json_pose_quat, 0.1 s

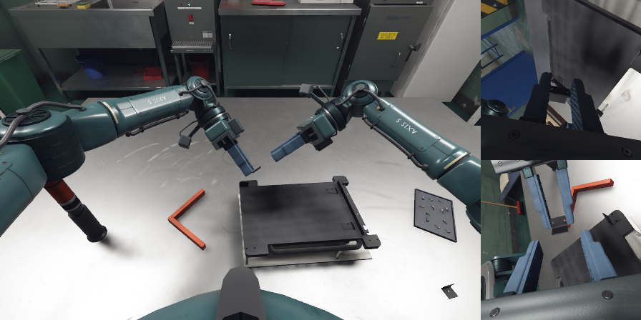R 500 -84 972, -26 81 -52, 80 -12 -58, 45. L 484 -16 940, -54 -57 -63, 80 -12 -58, 23. Base. Head 0 44. Camera 112 0 1327, 72 0 -69, 0 -100 0
{"right": {"position": [0.500, -0.084, 0.972], "rotation": [0.473, -0.737, -0.467, -0.123], "gripper": 0.045}, "left": {"position": [0.484, -0.016, 0.940], "rotation": [0.006, -0.609, -0.665, 0.433], "gripper": 0.023}, "base": [0.000, 0.000, 0.000], "head": [0.001, 0.767]}

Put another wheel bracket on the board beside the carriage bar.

{"right": {"position": [0.496, -0.073, 0.966], "rotation": [0.473, -0.736, -0.469, -0.118], "gripper": 0.049}, "left": {"rotation": [0.005, -0.609, -0.666, 0.431], "gripper": 0.020}}
